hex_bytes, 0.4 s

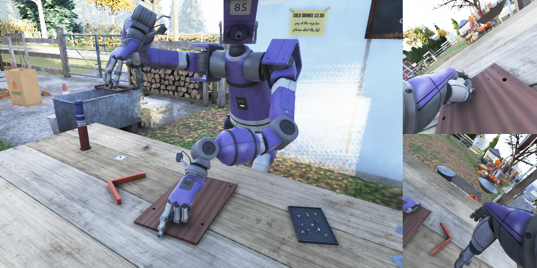R -237 156 898, 0 100 0, -57 0 -82, 96, tips 15 -12 123, 21 106 124, 4 106 125, -13 107 122. L -66 503 628, -9 98 -16, 43 18 89, 0, tips 33 -78 94, 29 -111 120, 5 -40 64, -10 -38 59. Base. Camera 498, 0 35 94, 100 0 0

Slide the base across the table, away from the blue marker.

8008008008008008000008008008008008008008008008008008008008008237F4800800800FFF8008008007FC81380D800800800800800800800800800
